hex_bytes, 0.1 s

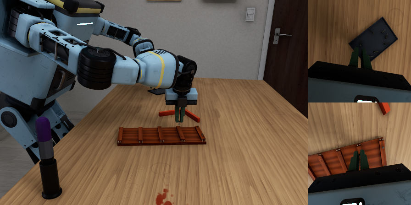R 100 374 913, 0 98 20, 100 0 4, 6. L -3 389 1438, 12 88 45, 96 0 -26, 9. Base. Camera 431, 0 32 95, 100 -1 0

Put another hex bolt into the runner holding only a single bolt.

7E87FF828815822805FFF851801858800800800E9C800800800
